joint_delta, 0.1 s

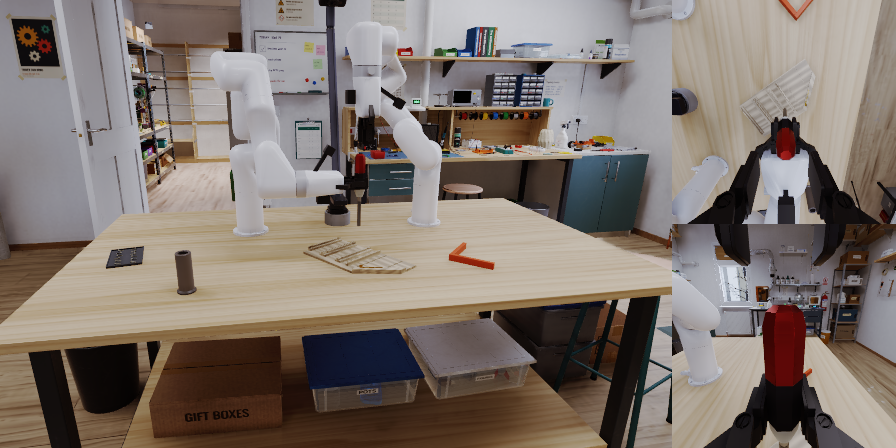R joints 23 2 -10 146 101 83 -149, 401 -14 1001, 0 100 0, 100 0 0, 28. L joints -62 -42 72 91 40 101 102, 399 6 1134, 0 0 -100, 100 -1 0, 50. Camera 1562 -283 1245, -94 17 -30, 17 98 0

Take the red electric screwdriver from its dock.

R500500500500500500500472 L486501520482508500516500
